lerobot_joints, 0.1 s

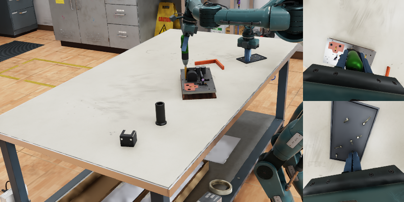R joints 87 61 -124 88 -90 53 124, 437 -395 15, 0 0 -100, -100 10 0, 2. L joints 90 12 -92 66 -104 87 -92, 593 72 209, 21 13 -97, 56 -83 1, 34. Torso joints 406. Base. Camera -280 1661 776, 51 -75 -42, -84 -53 -7
{"right_j1.pos": 87.2, "right_j2.pos": 60.8, "right_j3.pos": -124.2, "right_j4.pos": 88.3, "right_j5.pos": -90.3, "right_j6.pos": 53.2, "right_j7.pos": 123.7, "right_grip.pos": 1, "left_j1.pos": 89.8, "left_j2.pos": 12.2, "left_j3.pos": -91.8, "left_j4.pos": 65.9, "left_j5.pos": -104.0, "left_j6.pos": 87.5, "left_j7.pos": -91.6, "left_grip.pos": 31, "t1.pos": 406.3, "forward.pos": 0.0, "left.pos": 0.0, "turn_left.pos": 0.0}

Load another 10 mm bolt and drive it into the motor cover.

{"right_j1.pos": 86.9, "right_j2.pos": 60.7, "right_j3.pos": -124.2, "right_j4.pos": 88.1, "right_j5.pos": -90.2, "right_j6.pos": 52.9, "right_j7.pos": 123.6, "right_grip.pos": 0, "left_j1.pos": 90.2, "left_j2.pos": 12.2, "left_j3.pos": -91.9, "left_j4.pos": 66.4, "left_j5.pos": -104.0, "left_j6.pos": 88.0, "left_j7.pos": -91.3, "left_grip.pos": 0, "t1.pos": 406.2, "forward.pos": 0.0, "left.pos": -0.2, "turn_left.pos": 0.0}
